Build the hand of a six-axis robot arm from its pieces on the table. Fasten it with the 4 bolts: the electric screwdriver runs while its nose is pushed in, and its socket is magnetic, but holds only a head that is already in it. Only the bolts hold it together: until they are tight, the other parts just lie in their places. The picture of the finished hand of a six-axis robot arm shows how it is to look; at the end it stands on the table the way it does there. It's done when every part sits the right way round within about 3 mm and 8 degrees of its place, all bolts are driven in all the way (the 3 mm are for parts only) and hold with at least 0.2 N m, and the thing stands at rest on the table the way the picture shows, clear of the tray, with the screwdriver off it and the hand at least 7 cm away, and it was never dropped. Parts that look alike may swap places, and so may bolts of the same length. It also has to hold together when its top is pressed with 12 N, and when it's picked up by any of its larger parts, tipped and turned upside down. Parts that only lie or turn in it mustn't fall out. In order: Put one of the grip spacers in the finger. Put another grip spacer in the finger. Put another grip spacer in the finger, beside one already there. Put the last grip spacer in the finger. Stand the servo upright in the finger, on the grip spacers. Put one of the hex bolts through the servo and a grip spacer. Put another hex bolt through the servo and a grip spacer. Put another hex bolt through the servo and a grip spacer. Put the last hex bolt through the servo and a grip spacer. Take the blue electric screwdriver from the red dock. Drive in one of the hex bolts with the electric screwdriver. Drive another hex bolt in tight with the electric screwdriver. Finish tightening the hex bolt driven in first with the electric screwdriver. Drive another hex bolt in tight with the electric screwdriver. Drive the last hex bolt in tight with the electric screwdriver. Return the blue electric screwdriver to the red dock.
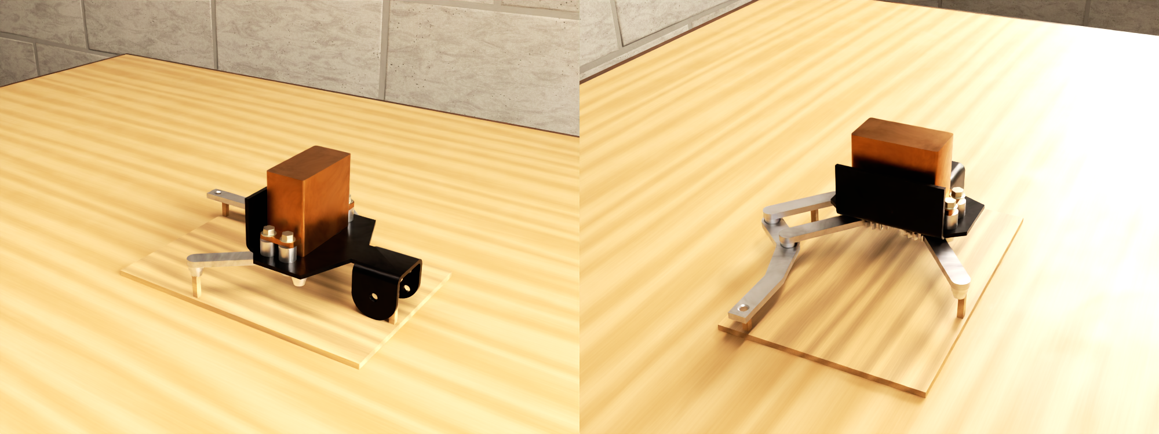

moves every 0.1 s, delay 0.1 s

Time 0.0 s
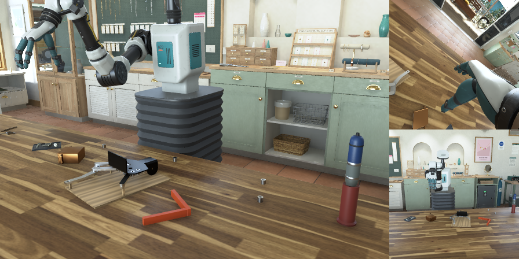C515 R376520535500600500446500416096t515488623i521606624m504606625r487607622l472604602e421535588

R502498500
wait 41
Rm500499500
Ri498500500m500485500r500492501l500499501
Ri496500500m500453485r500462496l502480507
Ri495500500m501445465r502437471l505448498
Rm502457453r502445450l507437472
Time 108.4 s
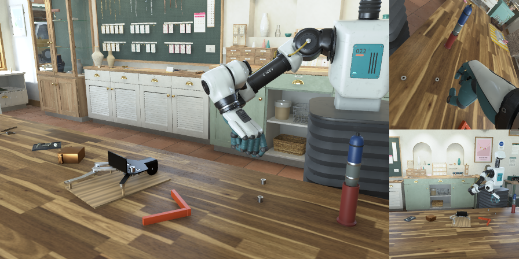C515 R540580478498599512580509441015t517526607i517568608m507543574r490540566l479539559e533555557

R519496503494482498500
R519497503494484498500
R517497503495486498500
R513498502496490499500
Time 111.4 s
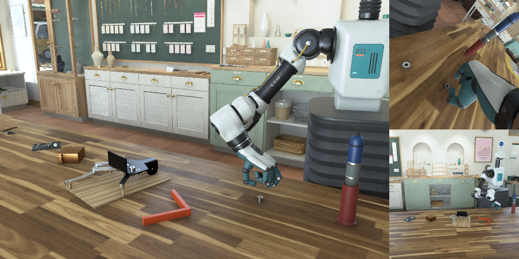C515 R549609478500600500595500470015t517526607i517568608m507543574r490540566l479539559e550573556

R502518499
R501512499
R501505499
R501501500
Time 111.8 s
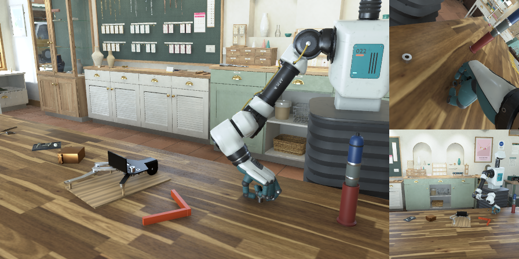C515 R549616478500600500595500470015t517526607i517568608m507543574r490540566l479539559e553575555

hold
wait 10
Rt501503500i501497500
Rt501505500i501494500
hold
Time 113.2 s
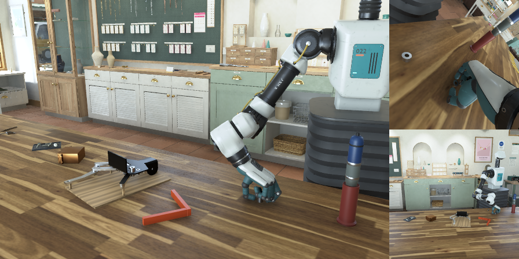C515 R549617478500600500595500470013t517527607i517567608m507543574r490540566l479539559e553575555

Rt500503500i500494500
Ri501494500
Rt500501500i501494500
Rt500498499i500499499
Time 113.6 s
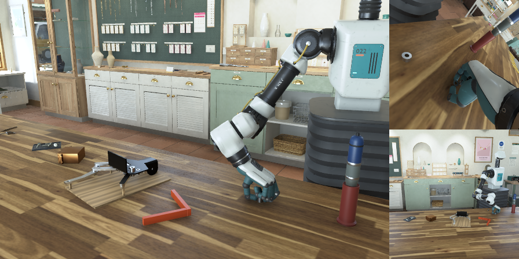C515 R549617478500600500595500470006t517531607i518560609m507543574r490540566l479539559e553575555

Rt500501498i500498497m500500499r500500499l500500499
Rt500503498i500498497m500500497r500500497l500500497
Rt501504499i501496499
Rm500500497r500500497
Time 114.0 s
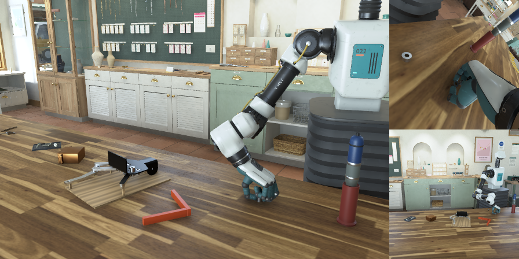C515 R549617478500600500595500470005t518531606i518559607m507543572r490540564l479539557e553575555

Rt500503499m500500497r500500497l501501498
Rm500500497l501501498
Ri500495498m500500497r500500497l500501498
Rt500502499m500500497l500500498
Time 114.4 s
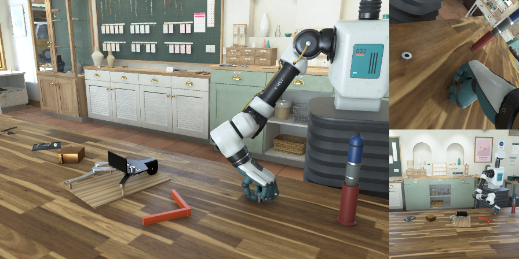C515 R549616478500600500595500470004t518532606i519559609m507543568r490540561l480540555e553575555

Rm500500497r500501498l500501498
Rm500501498
Rm500501498l500501499
Rr499501499
hold
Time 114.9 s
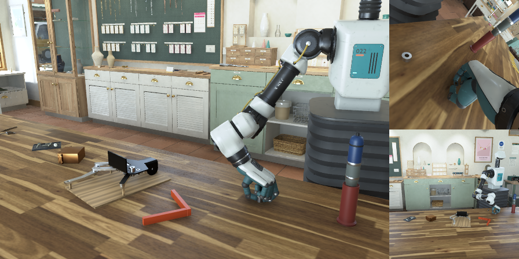C515 R549616478500600500595500470004t518532607i518559609m507544564r490542557l479541552e553575555

Rr500501499
Rr500501499
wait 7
Ri501495497
hold
hold
hold
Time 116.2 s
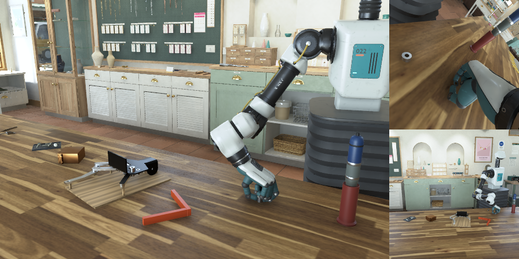C515 R549617478500600500595500470004t518532607i518559608m507544564r490542557l479541552e553575555

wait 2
R501494500
R501485500
R499476500501501500500
R496472501502503501500
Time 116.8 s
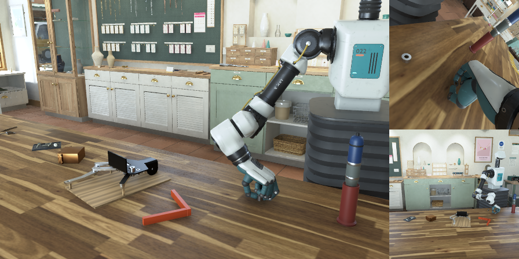C515 R549613478500600500595500469004t518532607i518559608m507544564r490542557l479541552e551574556

R492477501504507502500
R487487501506512502500
R484496502508516503500
R483499502509517503500
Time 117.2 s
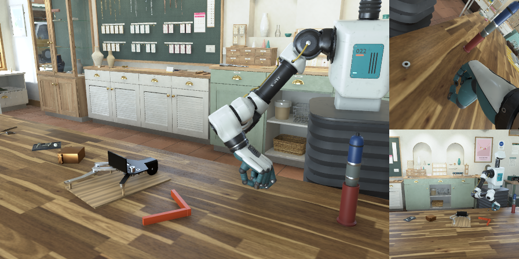C515 R545606479498600507590505458004t518532607i518559608m507544564r490542557l479541552e546570556

R483500502509517504500
R483499501509517504500t499502498
R484499501508517504500
R484498502508517504500
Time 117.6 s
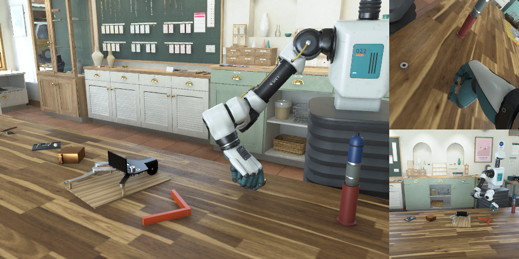C515 R537606480497598521577516438004t518532606i518559608m507544564r490542557l479541552e545569555

R484498503508517504500
R483498502508517503500
R483498502508517503500
R483498502507518504500
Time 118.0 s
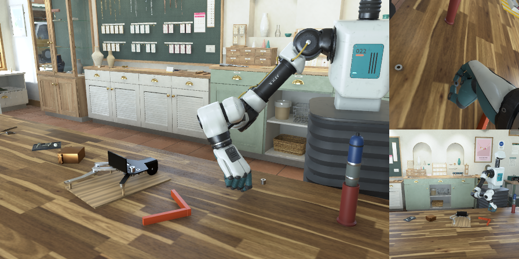C515 R530606481499594533558527423004t518532606i518559608m507544564r490542557l479541552e544568553

R484498503507518504500
R484497503506518504500
R483496503506518504500
R483495503506518504500
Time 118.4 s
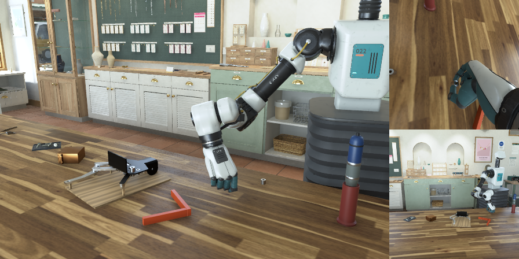C515 R522605482504591542534538414004t518532606i518559608m507544564r490542557l479541552e543567552

R484495503506518504500
R485496503506518504500
R485497503505518504500
R485497503505518505500
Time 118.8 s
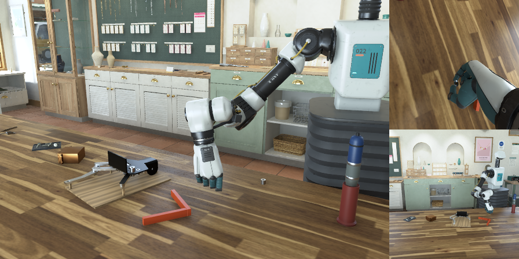C515 R515604483512587548508547412004t518532606i518559608m507544564r490542557l479541552e542565551

R485496504505517505500
R485495504504518504500
R484494504504518504500
R484495505504518505500
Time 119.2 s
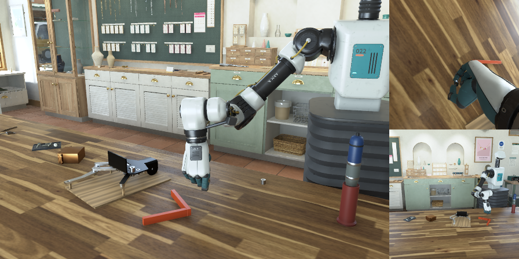C515 R509603485519585549483552416004t518532606i518559608m507544564r490542557l479541552e541564549

R484495506503519505500
R484495506503519505500
R484494505503518505500
R485494504503518506500
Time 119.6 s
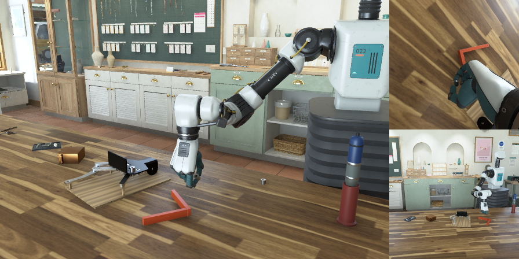C515 R502602487527584547458554427004t518532606i518559608m507544564r490542557l479541552e539563549

R485494504503518506500
R486494505502519505500
R485493506502519505500t500502499
R485492506502518506500
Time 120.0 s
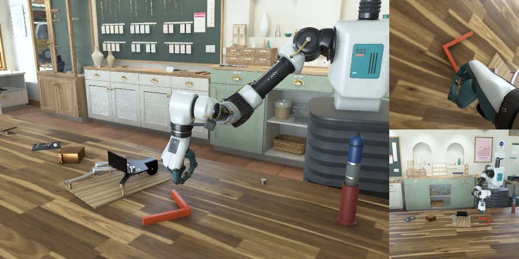C515 R495600488533585542436553444004t518532606i518559608m507544564r490542557l479541552e538561547

R486492505502518506500
R486493505501518506500
R485493506501518507500
R485492507501518507500
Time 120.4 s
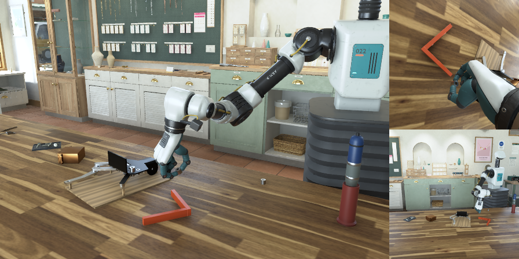C515 R488598490536587534419547465004t518532607i518559608m507544564r490542557l479541552e537560546

R485492507500518507500
R485493507500518507500
R485492508501518507500
R486491508501518507500
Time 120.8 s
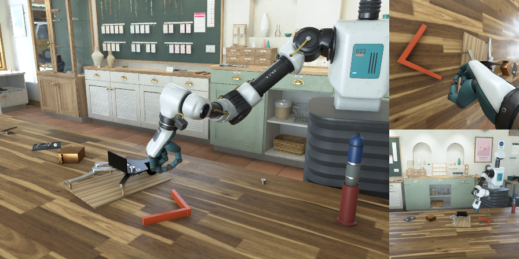C515 R481595492535590525409539488004t518532607i518559608m507544564r490542557l479541552e536559545

R486491508500518508500
R486491509500518508500
R486490509500517508500
R486489510499517508500
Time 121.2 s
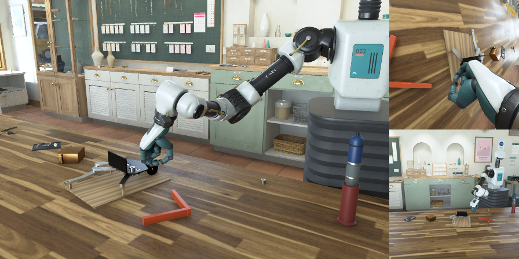C515 R475592495531594516405529513004t518532607i518559608m507544564r490542557l479541552e536557544

R486489511499517509500
R487489511499517509500
R488489511499517509500
R487488511499517509500
